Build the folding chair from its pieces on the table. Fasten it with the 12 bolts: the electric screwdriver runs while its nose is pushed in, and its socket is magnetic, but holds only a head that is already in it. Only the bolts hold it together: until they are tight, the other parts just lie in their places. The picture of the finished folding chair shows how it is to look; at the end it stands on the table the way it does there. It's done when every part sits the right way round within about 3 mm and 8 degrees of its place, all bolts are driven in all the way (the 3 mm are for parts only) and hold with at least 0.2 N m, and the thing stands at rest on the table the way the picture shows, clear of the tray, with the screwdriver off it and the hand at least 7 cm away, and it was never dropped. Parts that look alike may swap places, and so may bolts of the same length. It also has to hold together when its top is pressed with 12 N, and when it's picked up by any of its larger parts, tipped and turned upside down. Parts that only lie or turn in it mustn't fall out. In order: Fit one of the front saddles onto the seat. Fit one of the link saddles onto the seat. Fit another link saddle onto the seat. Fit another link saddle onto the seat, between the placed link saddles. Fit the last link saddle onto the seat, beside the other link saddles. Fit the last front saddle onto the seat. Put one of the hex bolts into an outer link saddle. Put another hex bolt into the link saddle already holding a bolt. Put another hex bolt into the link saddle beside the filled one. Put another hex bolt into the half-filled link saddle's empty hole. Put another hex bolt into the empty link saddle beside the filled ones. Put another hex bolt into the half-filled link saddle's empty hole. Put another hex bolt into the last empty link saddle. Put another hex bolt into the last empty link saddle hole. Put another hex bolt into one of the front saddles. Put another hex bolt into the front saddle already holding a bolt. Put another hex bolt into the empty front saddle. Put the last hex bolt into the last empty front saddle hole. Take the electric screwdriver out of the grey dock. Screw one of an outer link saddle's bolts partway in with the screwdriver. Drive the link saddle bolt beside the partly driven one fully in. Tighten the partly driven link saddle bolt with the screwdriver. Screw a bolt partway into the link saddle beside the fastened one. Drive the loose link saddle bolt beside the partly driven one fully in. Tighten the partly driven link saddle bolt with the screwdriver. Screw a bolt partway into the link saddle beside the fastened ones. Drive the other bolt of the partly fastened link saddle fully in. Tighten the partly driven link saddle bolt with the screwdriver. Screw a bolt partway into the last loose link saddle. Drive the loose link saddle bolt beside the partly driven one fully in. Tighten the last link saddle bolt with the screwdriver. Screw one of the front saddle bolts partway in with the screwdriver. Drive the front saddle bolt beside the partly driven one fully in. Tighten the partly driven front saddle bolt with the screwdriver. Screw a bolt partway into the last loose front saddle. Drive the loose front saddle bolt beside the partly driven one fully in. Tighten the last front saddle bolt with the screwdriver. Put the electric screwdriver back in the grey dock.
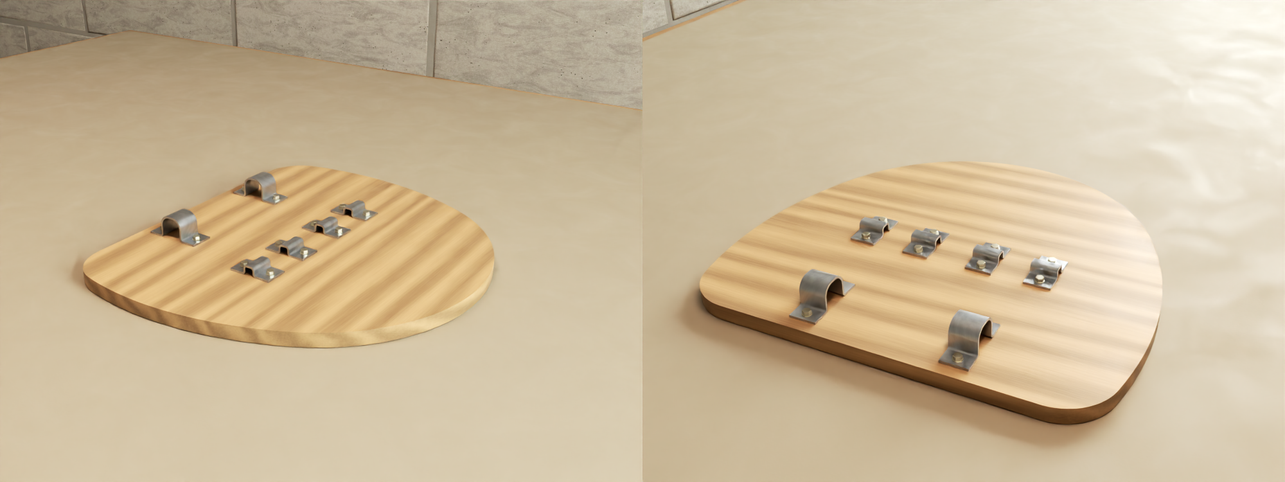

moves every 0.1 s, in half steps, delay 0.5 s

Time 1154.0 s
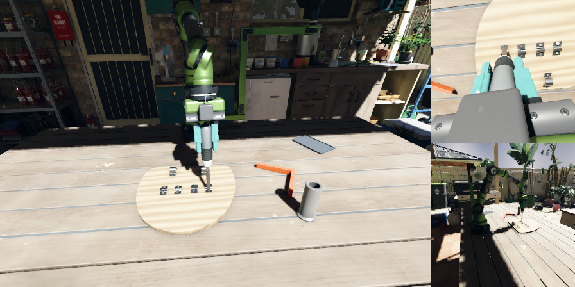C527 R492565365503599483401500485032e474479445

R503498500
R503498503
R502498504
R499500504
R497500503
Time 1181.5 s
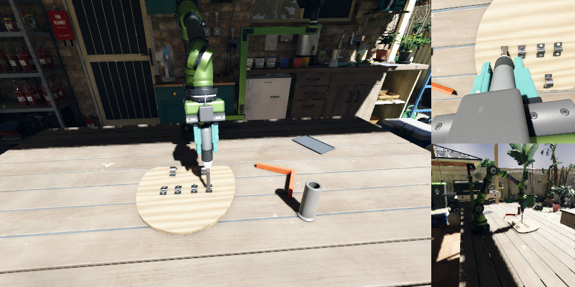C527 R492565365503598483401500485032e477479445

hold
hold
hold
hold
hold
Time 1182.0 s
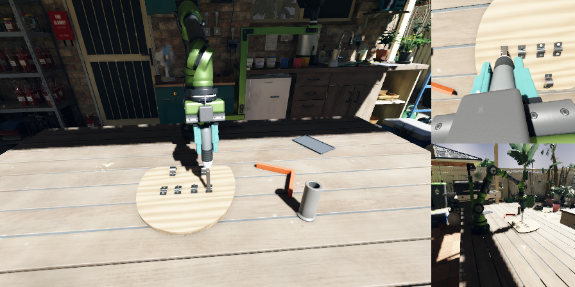C527 R492565365503599483401500485032e477479445

hold
hold
hold
hold
hold
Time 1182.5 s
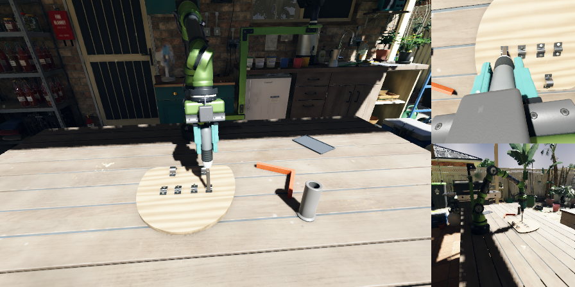C527 R492565365503599483401500485032e477479445

hold
hold
hold
hold
hold
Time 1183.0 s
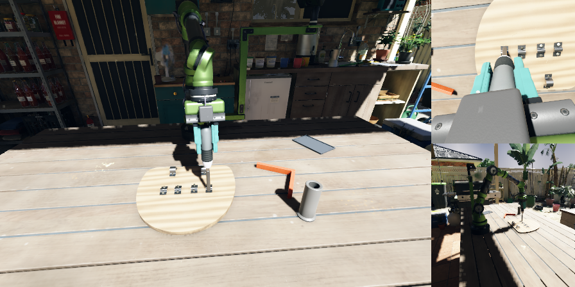C527 R492565365503599483401500485032e477479445

hold
hold
hold
hold
hold
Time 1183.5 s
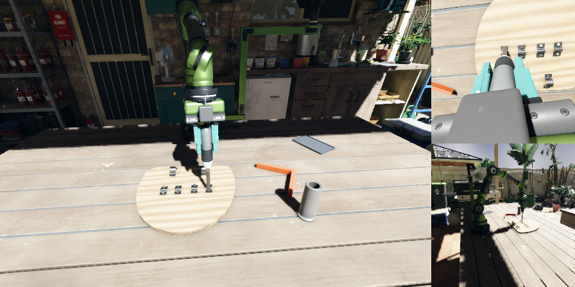C527 R492565365503599483401500485032e477479445

hold
hold
hold
hold
hold
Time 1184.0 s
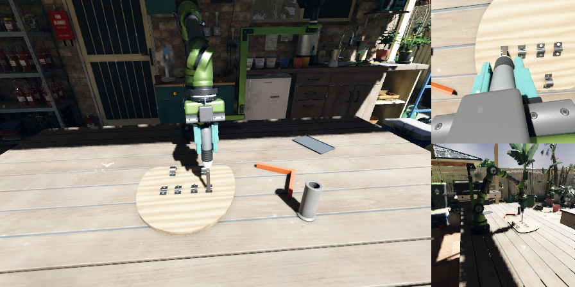C527 R492565365503599483401500485032e477479445

R500502500501498498500
R500500500501494498500
R500498500502492501500
R502496501502494501500
R499490502500494500500
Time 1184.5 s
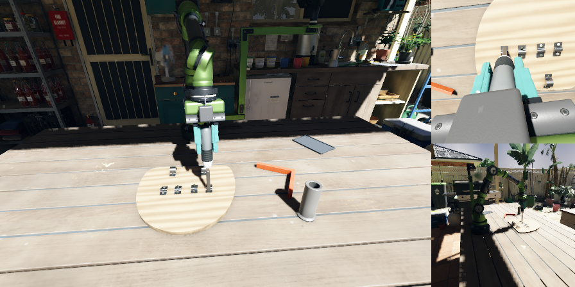C527 R492565365503599483401500485032e477479445

R499486502
R500478500502498501500
R503478500
R501486498
R500494500
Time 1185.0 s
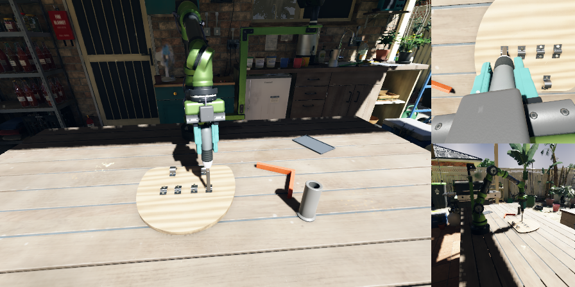C527 R492565365503599484402500480032e477479445

hold
R500498500
hold
hold
hold
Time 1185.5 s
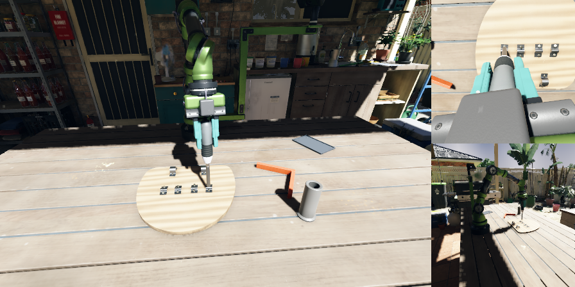C527 R492561365503599484402500479032e477478446

hold
R499500507498502499500
R500500518498504499500
R499502526500508500500
R499504528500510500500
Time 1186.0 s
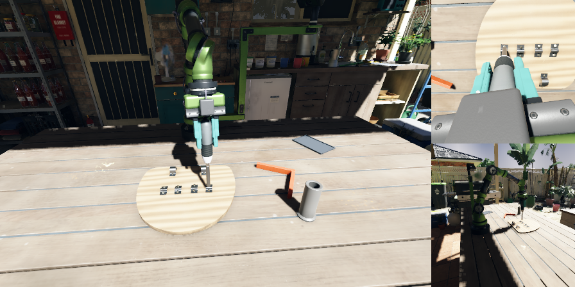C527 R492561365503599484402500479032e477478446

R498506520
R499506510
hold
hold
hold
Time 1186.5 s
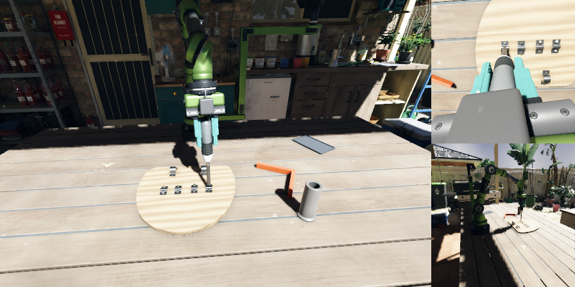C527 R492562369503599483401500483032e477477450

hold
hold
hold
hold
hold
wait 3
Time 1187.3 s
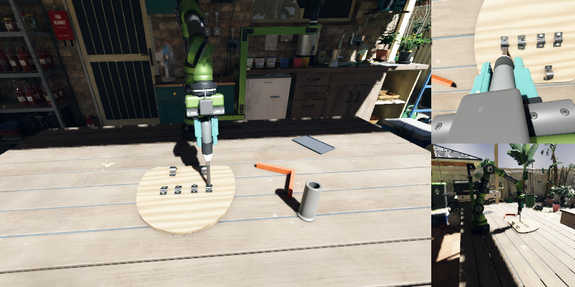C527 R492563371503599483401500484032e477477451

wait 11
R500504500502502501500
R499508502
R499506502
R497504500
hold
R498502499
hold
hold
hold
hold
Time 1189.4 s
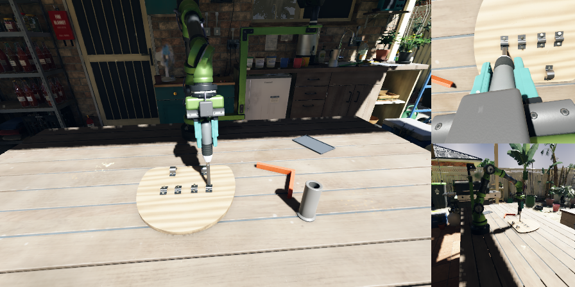C527 R492564371503599484401501485032e477477450

hold
hold
hold
R503502503498500506500
R517500507494500516500
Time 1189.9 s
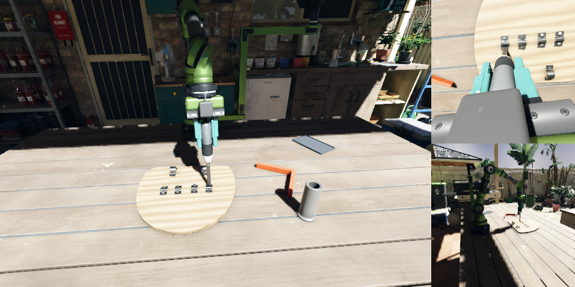C527 R492564371503599484401501485032e477477450

R529502512492500525500
R533504513492500527500
R532506512492500525500
R531510514492500525500
R525512511493500520500
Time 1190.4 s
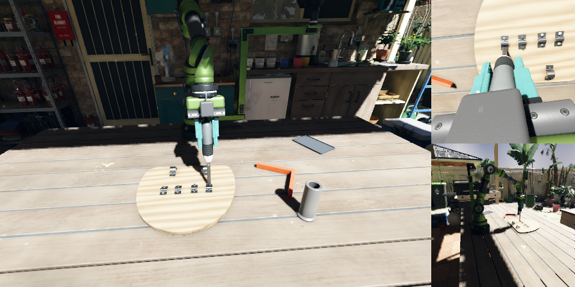C527 R494564372499598482401496485032e478477451

R512512505498500511500
R502512501
hold
hold
R500504500
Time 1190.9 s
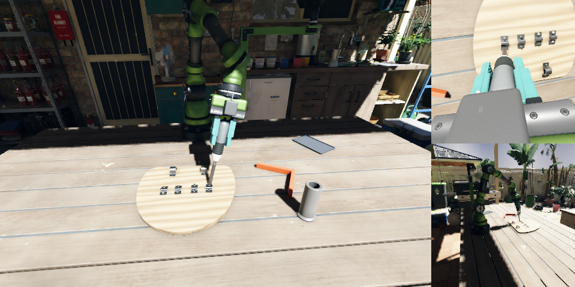C527 R502566375475593473405471487032e484477452

R494502498502500494500
R481496494506500484500
R473492492509500478500
R467492489508500475500
R467496489510500474500
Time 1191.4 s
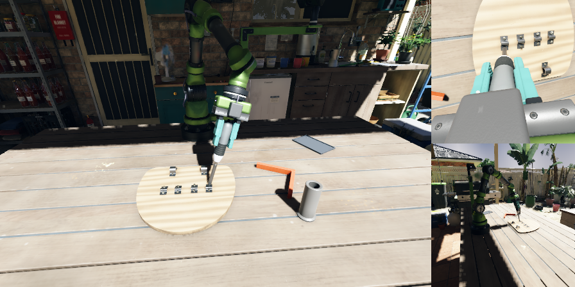C527 R502567375475593474405470487032e485477451

R465498488511500475500
R472500489507500480500
R484500494504500490500
hold
hold
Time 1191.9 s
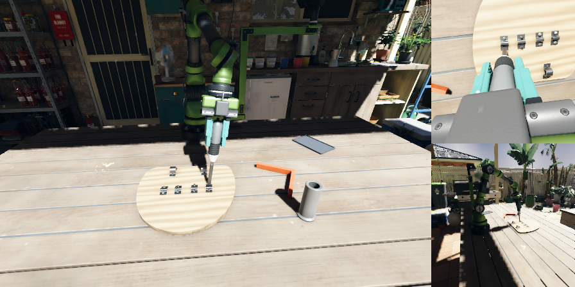C527 R496565372493598480402490485032e479476452

hold
hold
hold
hold
hold
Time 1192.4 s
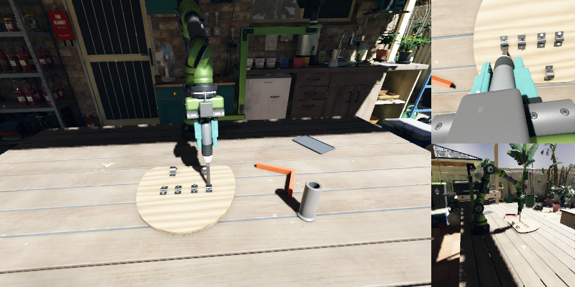C527 R492565371503599484401500485032e477477450

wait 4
R500502500
R500504500
R502506501
R500508500
hold
R500506500
R500508500
R500508500500500500500
hold
hold
R502508501
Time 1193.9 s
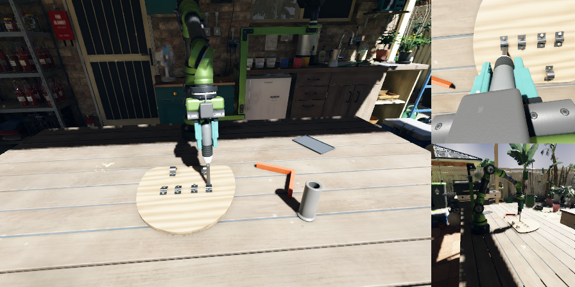C527 R492565371502599483401500485032e477477450

hold
hold
R500508500
hold
hold
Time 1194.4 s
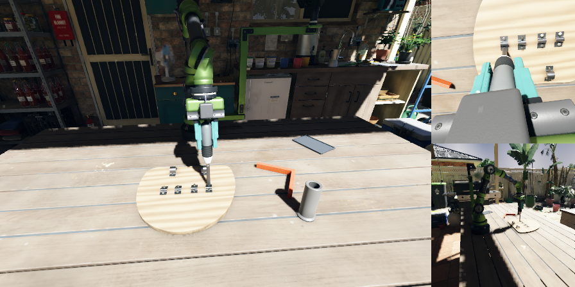C527 R492566371502599483401500485032e477477450

hold
hold
R502508501
hold
R500508500
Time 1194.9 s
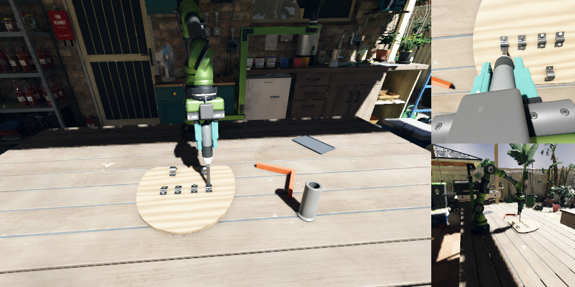C527 R492566371502599484401500485032e477477450

hold
hold
R502508501
hold
hold
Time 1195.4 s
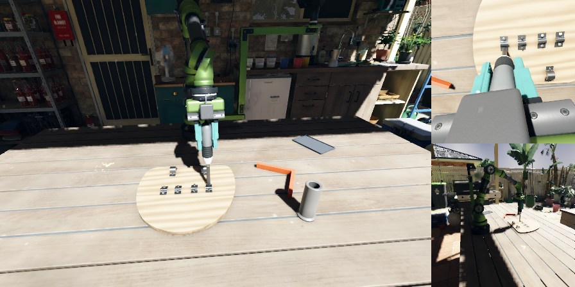C527 R492566371502599484401500485032e477477450

R500508500
hold
hold
hold
hold
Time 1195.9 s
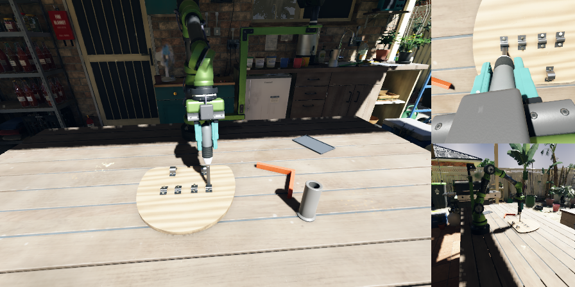C527 R492566371502599484401500485032e477477450

R502508501
hold
hold
R499508502
hold
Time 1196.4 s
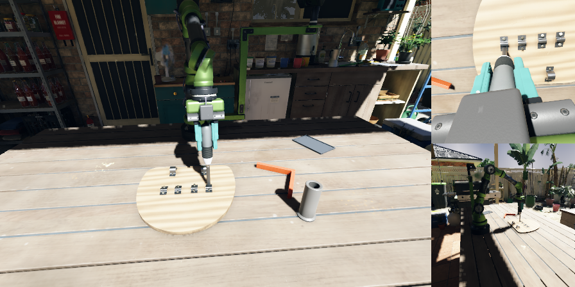C527 R492567371502599484401500485032e477477449

hold
hold
hold
Re513502498
hold
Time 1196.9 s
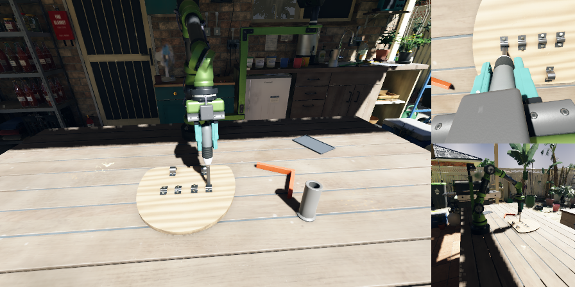C527 R492567371503599483401500485032e477477450

hold
hold
hold
R502506501
R502502501500496500500
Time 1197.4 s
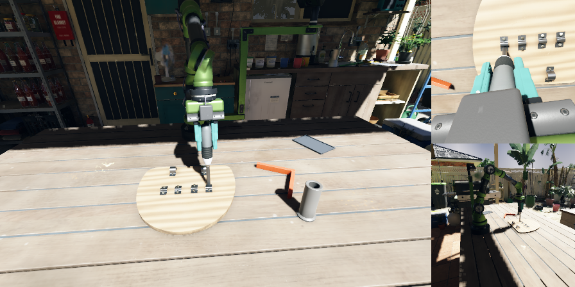C527 R492567371502599483401500485032e479477450

R502498501500494500500
R502496501500492500500
R502494501500492500500
R502490501
R502484501502496501500
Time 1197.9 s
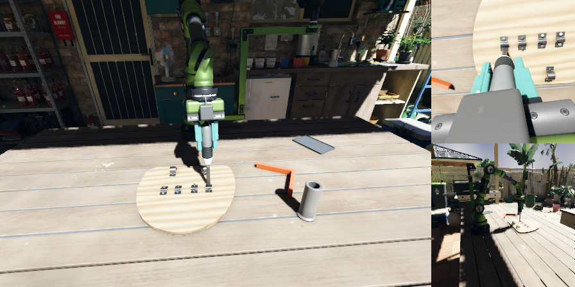C527 R492566371502599483401500484032e479477450

R500478500
R501480498
hold
R500496500
hold
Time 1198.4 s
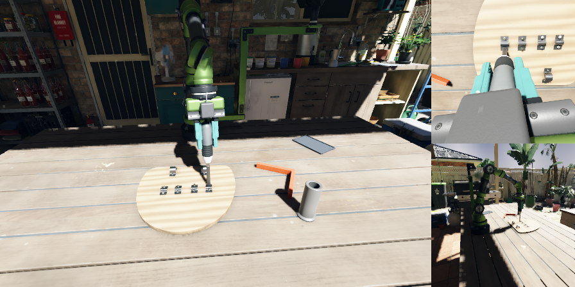C527 R492564371503599484402499478032e478477451

hold
hold
R500498497498502499500
R501500487498504499500
R500500476501508498500
R501502469501510498500
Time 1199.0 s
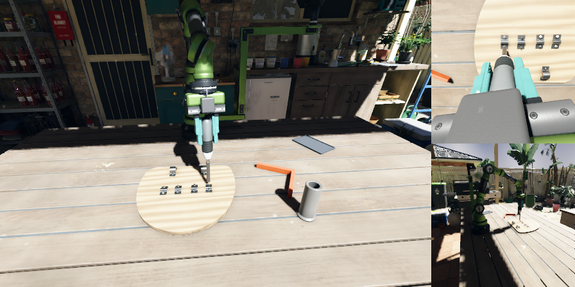C527 R492562371503599484402499478032e478476451

R500504473498510499500
R500504484
R500504494
hold
hold
hold
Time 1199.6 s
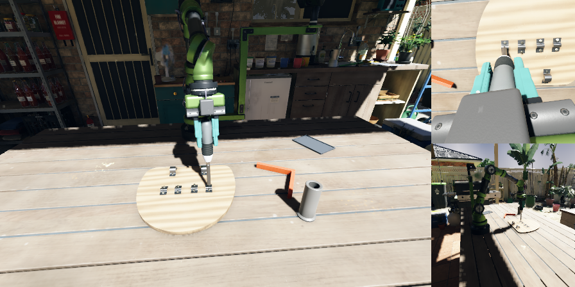C527 R492563365503599484401500485032e479478446

hold
hold
hold
hold
hold
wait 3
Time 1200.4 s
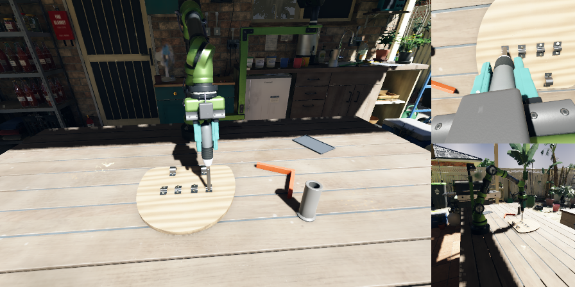C527 R492564365503599483401500485032e479479446

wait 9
R500500500
R500502500502500501500
R500504500
R498506499
hold
R500502500
R501502498
hold
R503498500
R502500501
R500500503
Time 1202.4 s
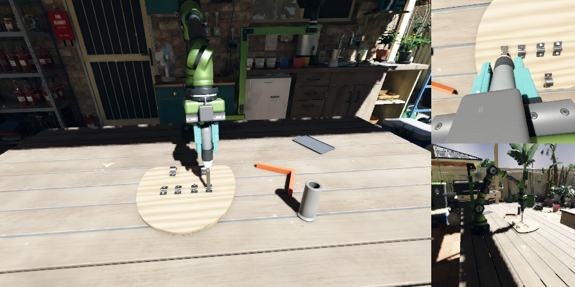C527 R492565365503599484401500485032e479479445

R499502502
R499502502
R497502500
hold
R498500499
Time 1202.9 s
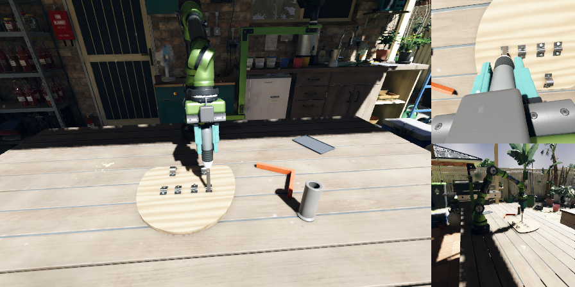C527 R492565365502599484401500485032e479479445

R501500498
hold
hold
hold
hold
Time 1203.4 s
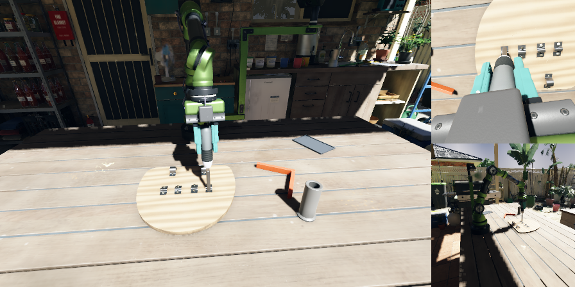C527 R492565365503599484401500485032e479479445

hold
hold
hold
R500502500
R500504500
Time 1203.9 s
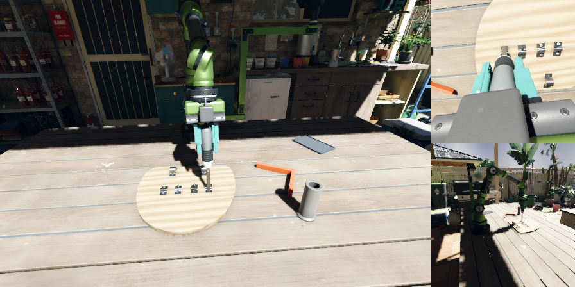C527 R492565365502599484401500485032e479479445

R500506500
R500508500
R500508500
hold
R500508500
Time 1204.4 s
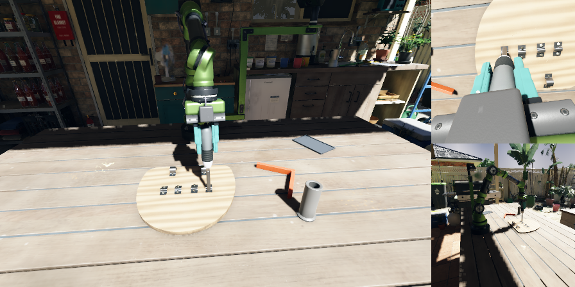C527 R492565365502599484401500485032e479479445

hold
R500508500
hold
R500508500
hold
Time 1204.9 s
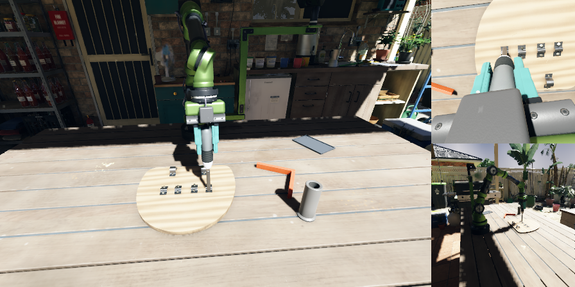C527 R492566365502599484401500485032e479479444

hold
R500508500
hold
hold
hold
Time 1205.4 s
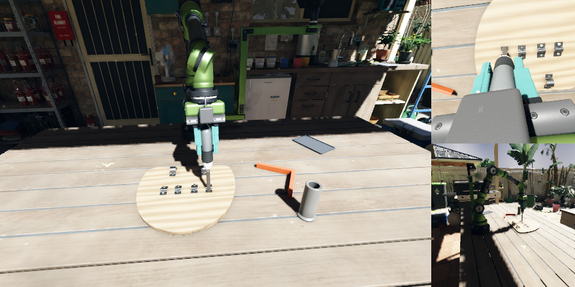C527 R492566365502599484401500485032e479479444

R499510502
hold
hold
R500508500
hold
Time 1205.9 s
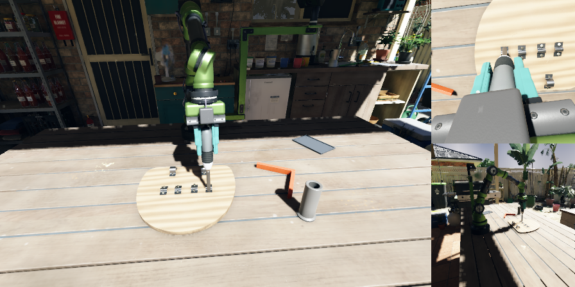C527 R492566365502599484401500485032e479479444

hold
hold
hold
R500510500
hold
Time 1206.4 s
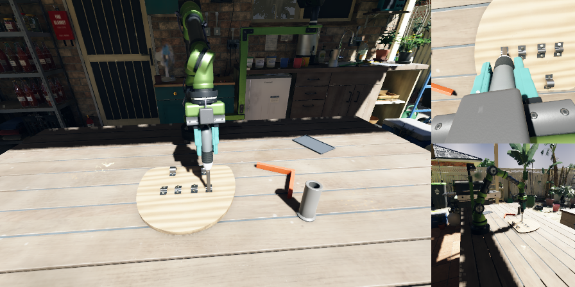C527 R492567365502599484401500485032e479479444

hold
hold
hold
hold
hold
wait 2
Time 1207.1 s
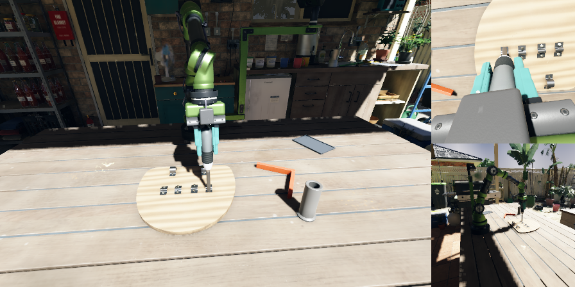C527 R492567365502599484401500485032e479479444

hold
hold
hold
hold
hold
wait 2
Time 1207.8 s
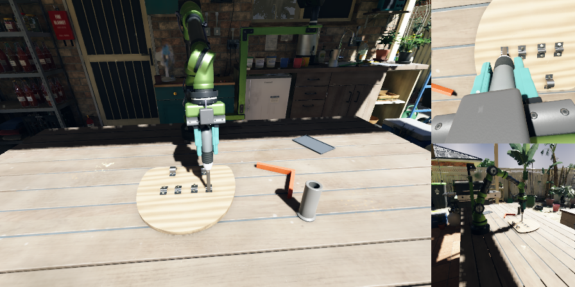C527 R492567365502599484401500485032e479479444

hold
hold
hold
hold
hold
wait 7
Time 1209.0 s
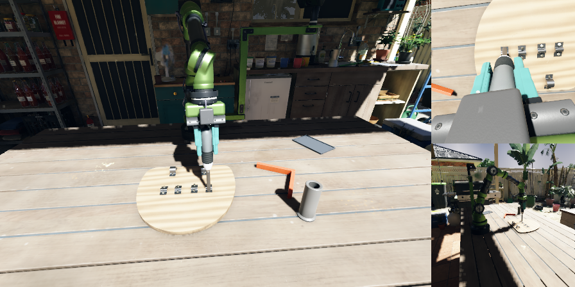C527 R492567365502599484401500485032e479479444

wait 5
R500506500500498500500
R500502500500496500500
R500498500500494500500
R500496500500492500500
R500494500500494500500
R500490500500494500500
R500482500
R500476500
R500482500
hold
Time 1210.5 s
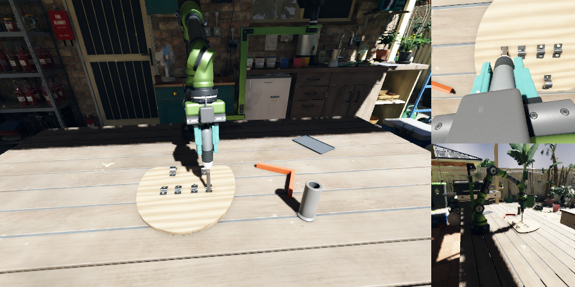C527 R492566365503599484402500480032e479479444

hold
hold
hold
hold
hold
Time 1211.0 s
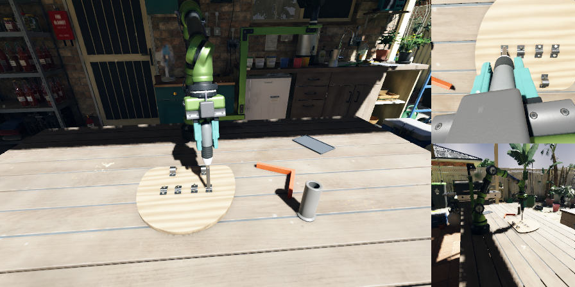C527 R492562365503599484402500479032e478479446

R497498500500502500500
R483496498500508500500
R467496498499514502500
R452496497497520500500
R449498498498522499500
R463502500500516500500
R484506500
R497506500
hold
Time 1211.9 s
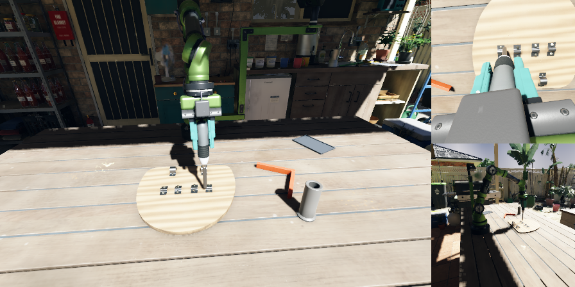C527 R488562364502599483401499486032e478478446

hold
R500498500
hold
hold
hold
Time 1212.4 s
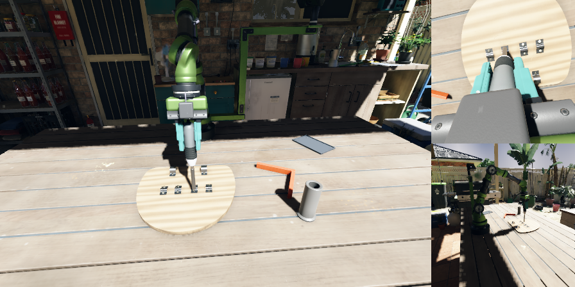C527 R481563364500599483400499495032e477478446

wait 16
R500500500
R500504500
R500508500501500498500
R500506500
R500504500
hold
hold
hold
hold
